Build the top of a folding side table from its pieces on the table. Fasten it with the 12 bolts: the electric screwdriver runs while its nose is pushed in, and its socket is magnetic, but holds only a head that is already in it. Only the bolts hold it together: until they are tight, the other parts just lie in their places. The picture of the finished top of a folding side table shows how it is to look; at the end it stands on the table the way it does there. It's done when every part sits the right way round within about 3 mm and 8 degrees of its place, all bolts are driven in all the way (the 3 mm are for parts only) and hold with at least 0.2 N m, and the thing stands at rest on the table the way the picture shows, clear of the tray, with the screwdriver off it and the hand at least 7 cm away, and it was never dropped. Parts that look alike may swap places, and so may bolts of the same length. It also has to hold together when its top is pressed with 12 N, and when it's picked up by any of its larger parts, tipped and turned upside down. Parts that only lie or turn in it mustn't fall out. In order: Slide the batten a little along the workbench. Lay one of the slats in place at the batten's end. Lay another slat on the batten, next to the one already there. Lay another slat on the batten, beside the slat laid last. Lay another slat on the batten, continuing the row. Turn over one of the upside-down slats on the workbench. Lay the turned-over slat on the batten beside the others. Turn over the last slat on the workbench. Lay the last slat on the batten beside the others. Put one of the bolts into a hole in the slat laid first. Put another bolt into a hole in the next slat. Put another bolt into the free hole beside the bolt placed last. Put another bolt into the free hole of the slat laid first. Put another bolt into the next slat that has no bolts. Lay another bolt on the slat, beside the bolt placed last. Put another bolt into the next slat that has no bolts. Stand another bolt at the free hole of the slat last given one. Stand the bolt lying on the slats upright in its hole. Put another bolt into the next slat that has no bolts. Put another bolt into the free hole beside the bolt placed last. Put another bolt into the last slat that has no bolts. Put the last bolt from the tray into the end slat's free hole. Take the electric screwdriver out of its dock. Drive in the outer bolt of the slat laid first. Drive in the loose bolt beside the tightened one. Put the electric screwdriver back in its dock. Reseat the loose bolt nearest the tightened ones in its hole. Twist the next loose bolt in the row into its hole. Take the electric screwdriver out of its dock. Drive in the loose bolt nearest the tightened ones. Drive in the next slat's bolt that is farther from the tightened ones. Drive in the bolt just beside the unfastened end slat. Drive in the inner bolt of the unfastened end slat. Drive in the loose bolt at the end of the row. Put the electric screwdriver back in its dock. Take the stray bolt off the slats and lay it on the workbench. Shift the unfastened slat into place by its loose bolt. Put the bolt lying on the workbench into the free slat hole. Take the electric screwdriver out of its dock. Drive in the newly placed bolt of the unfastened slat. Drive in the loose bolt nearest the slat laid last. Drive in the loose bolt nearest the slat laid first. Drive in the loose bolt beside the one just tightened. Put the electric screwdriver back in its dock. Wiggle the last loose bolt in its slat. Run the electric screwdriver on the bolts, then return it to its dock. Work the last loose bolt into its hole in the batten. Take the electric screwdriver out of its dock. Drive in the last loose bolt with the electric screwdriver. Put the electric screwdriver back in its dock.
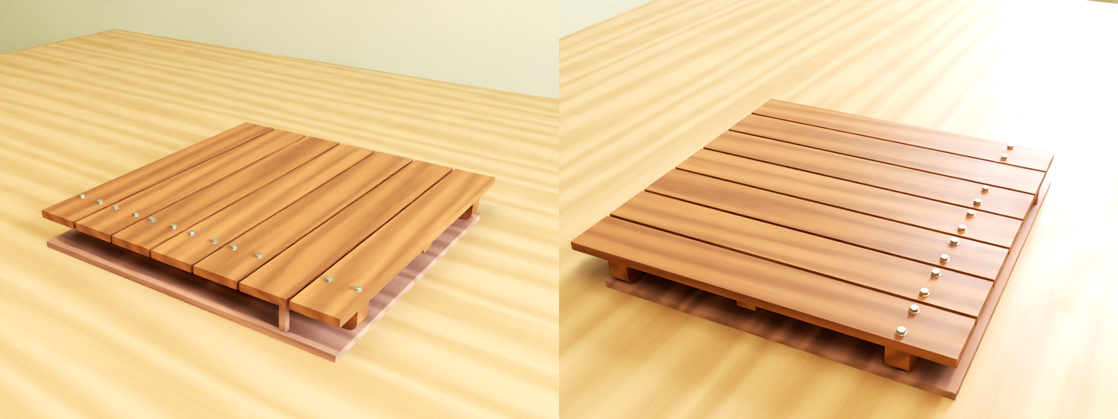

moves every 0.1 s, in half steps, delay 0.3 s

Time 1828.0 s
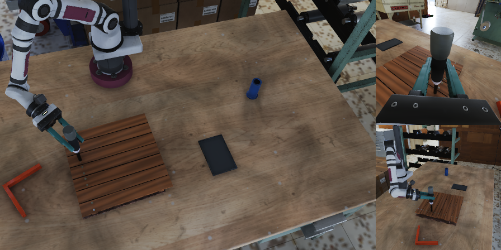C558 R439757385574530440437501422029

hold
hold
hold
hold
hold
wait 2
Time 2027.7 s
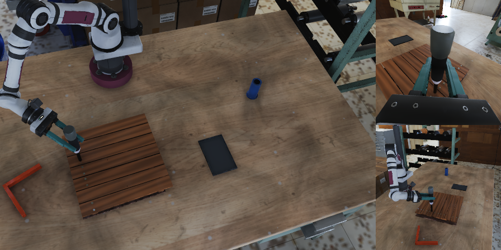C558 R440758386584530454452500412029

R502504500
R502502500
R502500500
R500500500498502502500
R500500500498512502500
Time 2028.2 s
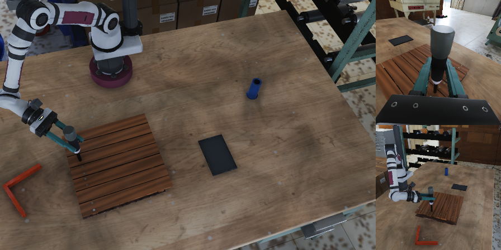C558 R440758386583531454451501413029

R498502498500518500500
R497502496500520500500
hold
R502502500500490500500
R503504504500476502500
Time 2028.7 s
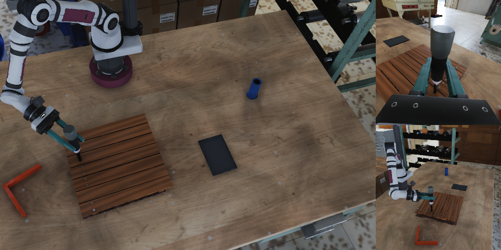C558 R440758385578530446443500418029

R503504504500484502500
hold
R500502500
hold
hold
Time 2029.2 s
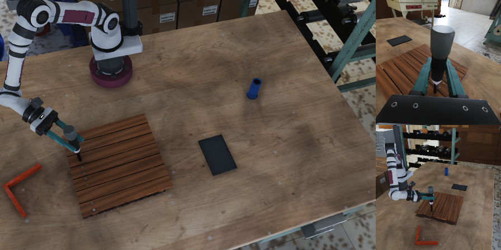C558 R440758386582531452450500414029

hold
hold
hold
hold
hold
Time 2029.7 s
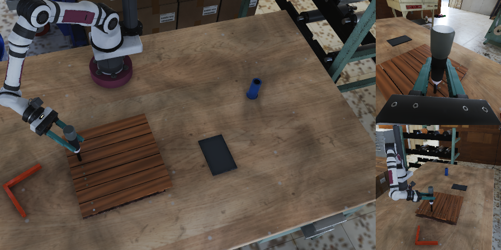C558 R440758386582531452450500414029

hold
hold
hold
hold
hold
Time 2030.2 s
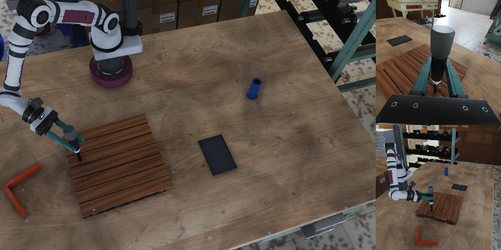C558 R440758386582531452450500414029

hold
hold
hold
hold
hold
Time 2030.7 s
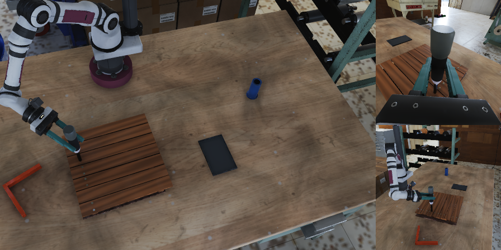C558 R440757386582531452450500414029

hold
hold
hold
hold
hold
hold
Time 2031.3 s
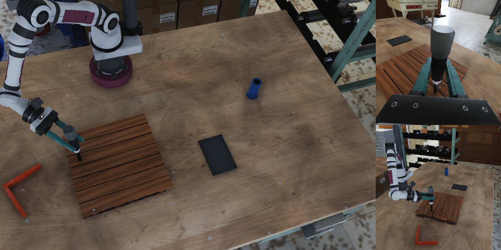C558 R440758386582531452450500414029

hold
hold
hold
hold
hold
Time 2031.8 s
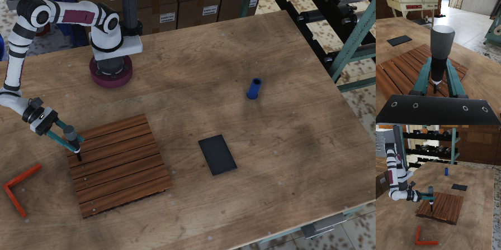C558 R440758386582531452450500414029

hold
hold
hold
hold
hold
hold
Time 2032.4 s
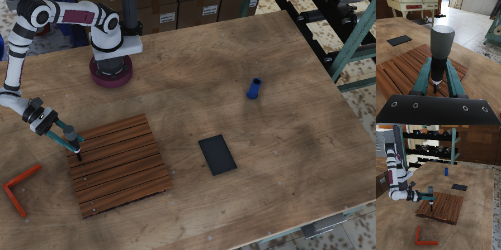C558 R440758386582531452450500414029

hold
hold
hold
hold
hold
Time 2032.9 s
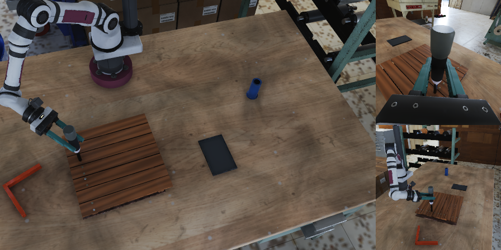C558 R440758386582531452450500414029

hold
hold
hold
hold
hold
hold
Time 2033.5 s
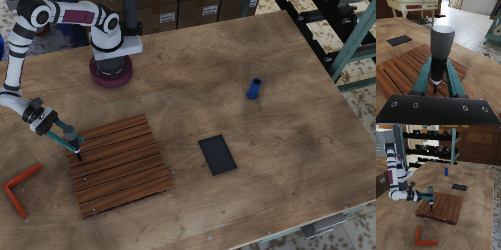C558 R440758386582531452450500414029

hold
hold
R500504500500498500500
R500506502500496500500
R500508502
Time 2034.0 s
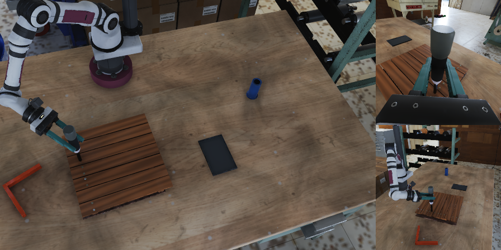C558 R440758386582531452450500414029

R500510500
hold
R500508500
hold
R502504500
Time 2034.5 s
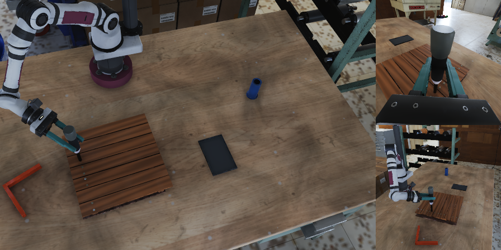C558 R440758386584530454452500412029

R502502500
R502500500
R500500500500502500500
R500500498500510500500
R499502496500518500500
